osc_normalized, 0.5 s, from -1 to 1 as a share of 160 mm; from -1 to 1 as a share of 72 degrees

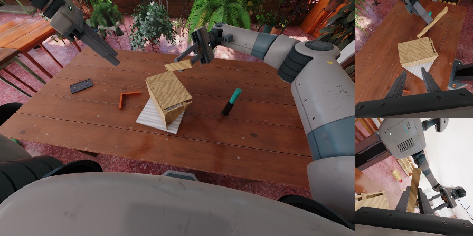R 535 64 357, -81 57 -9, 25 48 84, 26. L 513 312 375, 23 -40 -89, -86 -51 0, 50. Base. Camera 124 13 633, 52 8 -85, 15 -99 0

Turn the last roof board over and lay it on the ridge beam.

[-0.107, -0.044, -0.233, 0.119, -0.414, 0.262, 1.00, -0.213, 0.557, -0.431, 0.197, 0.138, 0.073, 0.21, 0.000, 0.000, 0.000]
